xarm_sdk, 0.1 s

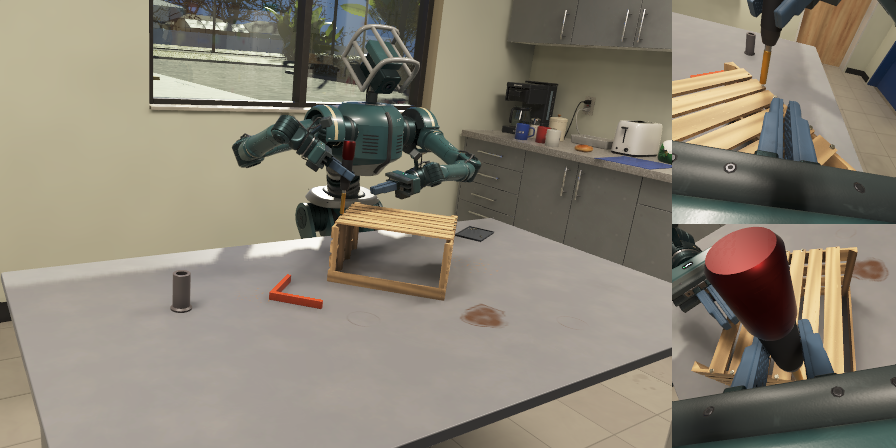R 500 -402 271, 46 73 -51, 85 -53 1, 29. L 468 -282 213, -3 -98 -19, -100 3 0, 4. Base. Camera 1801 -1319 589, -79 54 -28, 54 84 8
right.set_servo_cartesian([499.5, -402.1, 271.0, 178.5, -59.2, 59.3])
right.set_gripper_position(224)
left.set_servo_cartesian([468.3, -281.9, 213.2, -179.2, -79.1, -92.7])
left.set_gripper_position(33)
base.move(0.0, 0.0, 0.0)

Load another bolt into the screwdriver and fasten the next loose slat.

right.set_servo_cartesian([500.4, -402.8, 267.9, 178.6, -59.0, 59.3])
right.set_gripper_position(1)
left.set_servo_cartesian([468.6, -282.6, 210.3, -178.7, -77.8, -93.3])
left.set_gripper_position(55)
base.move(0.0, -0.1, 0.0)
